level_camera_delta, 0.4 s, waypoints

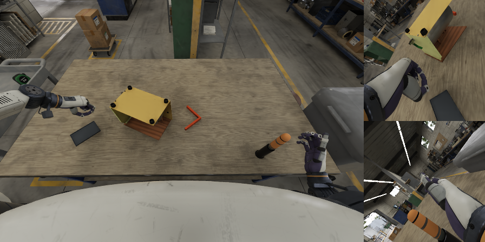R 479 495 229, -60 -11 79, 80 -13 59, 0, tips 64 96 79, 23 80 105, 5 84 111, -13 78 105, -32 68 91. L -491 571 400, 0 100 0, -77 0 -64, 0, tips 18 -41 105, 19 -52 107, 6 -44 66, -10 -42 58, -21 -41 53. Base. Head 0 58. Camera 714, 0 85 53, 100 0 0

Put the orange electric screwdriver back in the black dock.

R518501485500500500500t499500500i500500500m500500501r500500501 L500500500t500499499i500501500m500500500r500500500l500500500 B500500500
